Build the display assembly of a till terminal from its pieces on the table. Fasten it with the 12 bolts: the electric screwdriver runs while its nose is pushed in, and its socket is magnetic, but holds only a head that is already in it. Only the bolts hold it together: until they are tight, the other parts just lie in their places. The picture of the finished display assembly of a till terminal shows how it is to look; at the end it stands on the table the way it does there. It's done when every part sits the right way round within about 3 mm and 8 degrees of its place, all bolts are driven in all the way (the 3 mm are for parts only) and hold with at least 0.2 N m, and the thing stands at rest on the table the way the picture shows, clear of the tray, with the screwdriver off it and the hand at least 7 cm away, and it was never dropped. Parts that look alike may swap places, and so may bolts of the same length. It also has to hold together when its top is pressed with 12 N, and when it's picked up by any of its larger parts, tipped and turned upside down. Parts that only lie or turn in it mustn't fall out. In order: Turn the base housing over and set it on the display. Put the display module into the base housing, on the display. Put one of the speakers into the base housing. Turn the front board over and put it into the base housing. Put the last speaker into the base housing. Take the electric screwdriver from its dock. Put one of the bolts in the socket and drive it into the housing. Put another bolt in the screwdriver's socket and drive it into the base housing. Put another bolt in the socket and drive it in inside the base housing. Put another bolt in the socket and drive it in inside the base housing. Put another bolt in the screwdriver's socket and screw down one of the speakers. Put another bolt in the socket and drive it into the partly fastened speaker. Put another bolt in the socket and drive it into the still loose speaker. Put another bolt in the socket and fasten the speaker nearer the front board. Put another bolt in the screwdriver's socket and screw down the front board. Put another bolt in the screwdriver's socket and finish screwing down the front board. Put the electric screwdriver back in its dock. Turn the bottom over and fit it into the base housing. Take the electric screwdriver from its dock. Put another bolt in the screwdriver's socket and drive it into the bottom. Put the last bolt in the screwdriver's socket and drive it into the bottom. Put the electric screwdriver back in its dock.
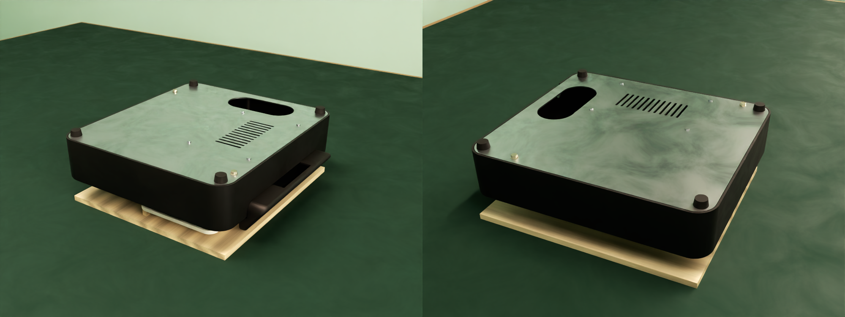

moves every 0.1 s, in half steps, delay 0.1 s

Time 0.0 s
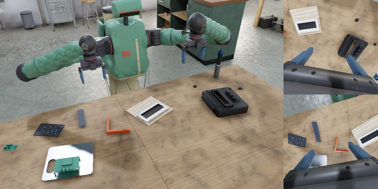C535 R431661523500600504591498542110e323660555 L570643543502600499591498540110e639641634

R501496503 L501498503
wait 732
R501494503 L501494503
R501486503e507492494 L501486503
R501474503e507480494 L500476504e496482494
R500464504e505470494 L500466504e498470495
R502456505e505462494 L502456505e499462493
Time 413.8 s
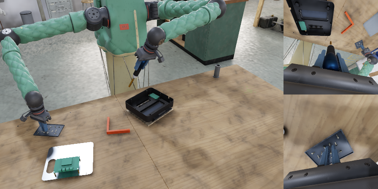C535 R358723490497600498409498540008e295619591 L491644520456587521426478437034e605585597

L426488441507490503500
L428488442506490505500
L436488448505490504500
L450488461505492504500
L467490476
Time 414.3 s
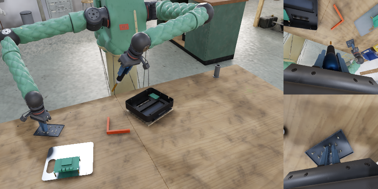C535 R358723490497600498409498540008e295619591 L473642505452585523432481430034e588587586

L483492485502498501500
L490492493502498501500
L496494498
hold
hold
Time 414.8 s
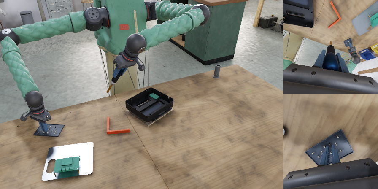C535 R358723490497600498409498541008e295619591 L469642502451584524433481428034e581588582

hold
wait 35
R501496503500502500500
R501500503500506500500
R503506503500508500500
R503508503
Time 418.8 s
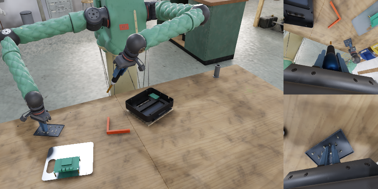C535 R359724490497600498410498544008e295620590 L469642502451584524433481428034e581588582

R502506501
R499504502
R501502503
R501500503
hold
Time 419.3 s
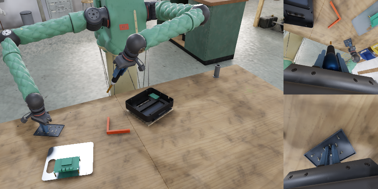C535 R359726490497600498410498544008e295620590 L469642502451584524433481428034e581588582

R499498502500500500492
hold
hold
hold
hold
hold
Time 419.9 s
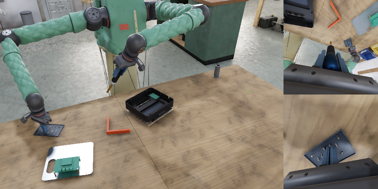C535 R359726490497600498410498544002e295620590 L469642502451584524433481428034e581588582

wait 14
R503494503
R503474503
R509452504498496499500
R529436513494484493500
R552434522492470488500
R572452529488456483500
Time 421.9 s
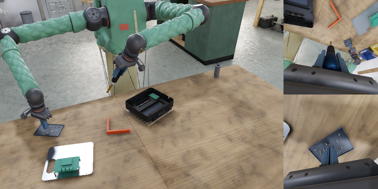C535 R363716492501600495407502536002e293616593 L469642502451584524433481428034e581588583

R589472532483448479500
R594482535481448480500
R596484536478446481500
R591484536475446482500
R593482537473446483500
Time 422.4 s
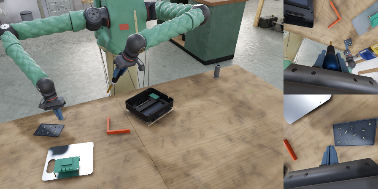C535 R385710500520597485402519492002e292613596 L469642502451584524433481428034e581588582

R593480537470450484500
R595480537467450485500
R593480537465452486500
R593480537464452488500 L498500504
R592480538461452489500 L487514509
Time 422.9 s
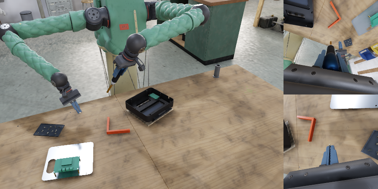C535 R413704510546585473425520437002e292614595 L469642502451584524433481428034e581588582

R591478536459456490500 L477530516
R587472531460462490500 L468544521
R577470524468470494500 L468546522
R554468512480482495500 L471540520
R531470504492492498500 L478528514
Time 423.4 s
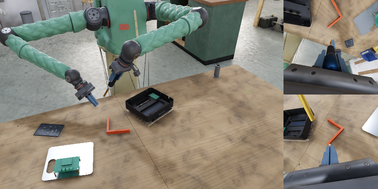C535 R434699518562571466452499412002e294619591 L462651505451584524433481428034e579592581

R517476501496496498500 L486516511499500502500
R509484500 L491508509
R504492502500500500500
hold
hold
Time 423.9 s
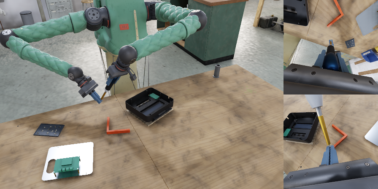C535 R438694517564569466456496410002e295620590 L458657507451584523433481428034e578595580

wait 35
R501496503
R497492505501500503500
R492488507502500505500
R495486506
R503486503
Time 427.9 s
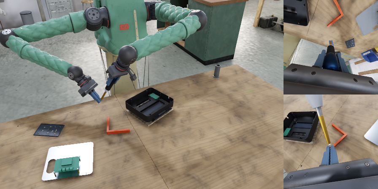C535 R437693518563570466456496410002e295619591 L458657507451584523433481428034e578595580

R506488501
R506488501
hold
hold
hold
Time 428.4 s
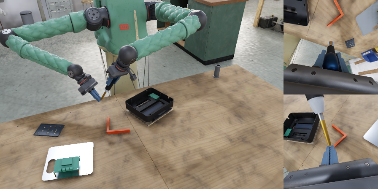C535 R438691518563570467456496410002e295619590 L458657507451584523433481428034e578595580

R499496502
R502496501
hold
R503496503
R502494505 L501496503500502500500
L501496503494512504500
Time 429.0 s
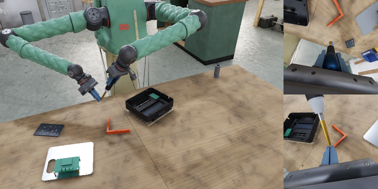C535 R438691518563571467456496410002e295620590 L458657507451584523433481428034e578595580

R502494501 L501496503486526507500
L503496503477540511500
L503496503472548513500
L503496503471554515500
L501496503471554515500
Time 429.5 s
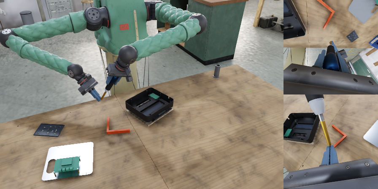C535 R438691517563570467456496410001e295620590 L458657507451584524415460465034e579602579

L500496504469554514500e486532491
L502496505469554514500
L503496503471552515500
L503498503474548512500
L501494503477540511500
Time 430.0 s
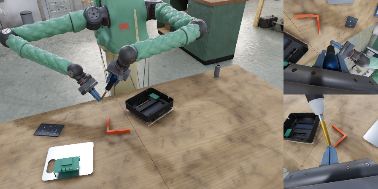C535 R438691518563570467456496410001e295619590 L458657506451584525417447516034e579608579

L501494503483530508500
L500496504491518505500
hold
hold
hold
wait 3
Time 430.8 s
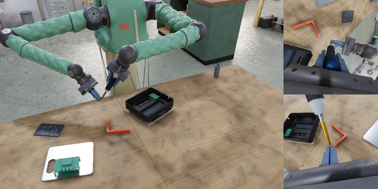C535 R438691517563570467456496410002e295619590 L457657506452584525424446537034e579611579

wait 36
R501498503500500500514
R501498503500500500507
hold
R503496503 L501494503
hold
hold
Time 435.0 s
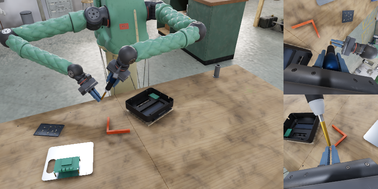C535 R438691517563570467456496410007e295619590 L457657506452584526424446537034e579611579

L505490503
L517476501
L533466504497500497500
L561472520495500491500
L582484538492500488500
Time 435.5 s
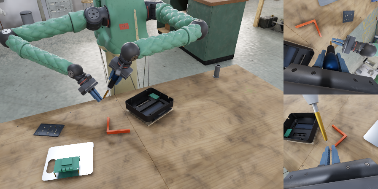C535 R438691517563570467456496410007e295619590 L462653507454585524423448538034e581609580

L593490547492500483500
L590496553493500481500
R499498502 L590498553491500482500
L592500554491500482500
L593498552491502481500
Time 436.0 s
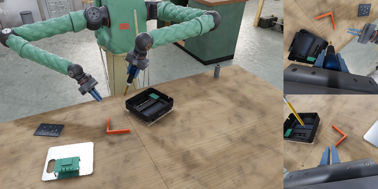C535 R438691518563570467456496410007e295619590 L490653521470594515415466541034e605598595

L591498551493502481500e552470544
L594500554491500481500
L594498554491500482500
L594500554493500481500
L589500550493500481500
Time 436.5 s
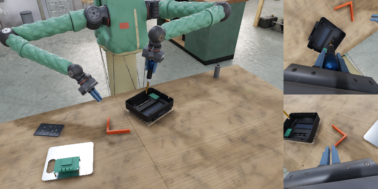C535 R438691518563571467456496410007e295618590 L516653535488599507411486544034e622590611

L582512547492500483500e541488550
L573528542493500486500
L548548529496500489500
L524564515498500495500
L510572507e498538490
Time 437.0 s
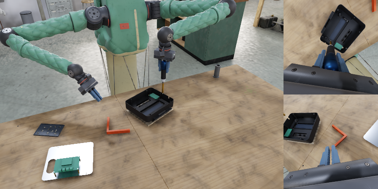C535 R438691518563570467456496410007e295619590 L531664543499600502410498544034e631592621

L504570502
L501552503
L502536505
L502520505498500499500
L500510504
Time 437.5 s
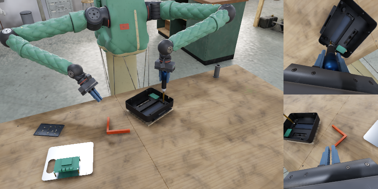C535 R438691517563570467456496410007e295619590 L532678543499600502410498544034e631598620

L499502502
hold
hold
hold
hold
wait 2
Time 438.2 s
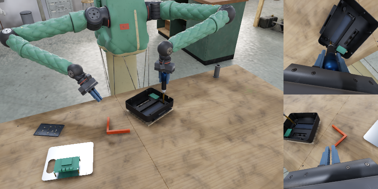C535 R438691517563571467456496410007e295619590 L532680543499600502410499544034e631599620

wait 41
L503500503
L503504503
L503506503
L503506503
L501504503
L501502503
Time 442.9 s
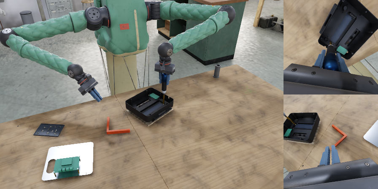C535 R438691517563571467456496410007e295619590 L532682544499600502410499544034e631601620

hold
hold
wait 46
L501496503
L501498503
L501500503
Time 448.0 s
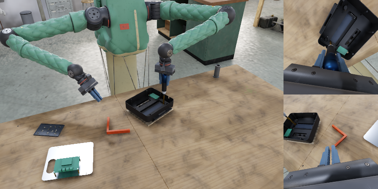C535 R438691517563571467456496410007e295619590 L532683544499600502410499544034e631601620

L499500502
hold
L501498503
hold
hold
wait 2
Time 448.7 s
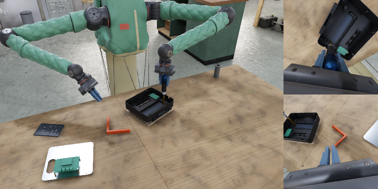C535 R438691517563570467456496410007e295619590 L532684543499600502410498544034e631601619

hold
hold
hold
hold
hold
hold
hold
hold
hold
hold
hold
hold
hold
hold
hold
hold
hold
hold
hold
hold
hold
hold
hold
hold
hold
hold
hold
hold
hold
hold
hold
hold
hold
hold
hold
hold
hold
hold
hold
hold
hold
hold
hold
hold
hold
hold
L501498503
L502498501
hold
hold
L501500503
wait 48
L501504503
L501506503
L501506503
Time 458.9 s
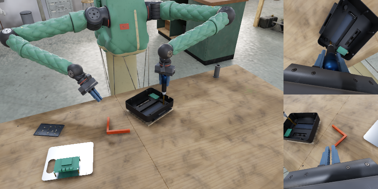C535 R438691518563570467456496410007e295619590 L532684543499600502410498544034e631602619

L501506503
L501506503
hold
hold
hold
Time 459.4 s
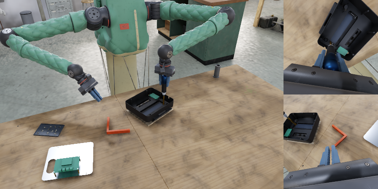C535 R438691517563570467456496410007e295619590 L532685543499600502410499544034e631602619

L503506503
hold
hold
hold
hold
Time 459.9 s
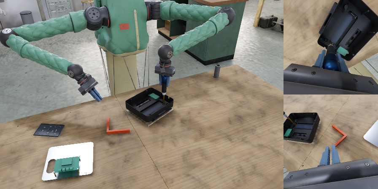C535 R438691518563570467456496410007e295619590 L532685543499600502410498544034e631602619

hold
Le493502490
hold
L501506503
hold
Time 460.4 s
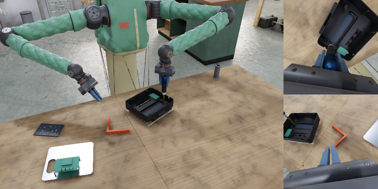C535 R438691517563570467456496410007e295618590 L532685543499600502410498544034e631601619

hold
hold
hold
hold
hold
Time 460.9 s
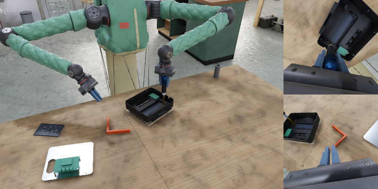C535 R438691517563571467456496410007e295618590 L532685543499600502410498544034e631602619

hold
hold
hold
L501506503
hold
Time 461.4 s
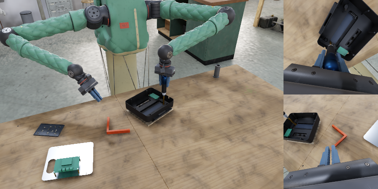C535 R438691517563570467456496410007e295618590 L532685543499600502410498544034e631602619

hold
hold
hold
hold
hold
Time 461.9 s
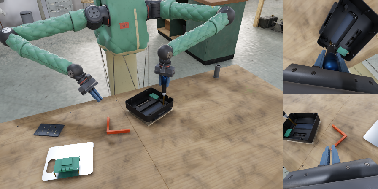C535 R438691517563571467456496410007e295618590 L532685543499600502410499544034e631602619

hold
hold
hold
hold
hold
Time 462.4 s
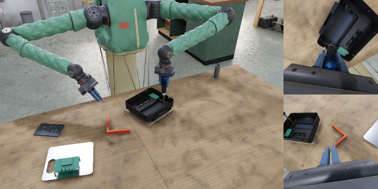C535 R438691518563570467456496410007e295618590 L532685543499600502410499543034e631602619

hold
hold
hold
hold
hold
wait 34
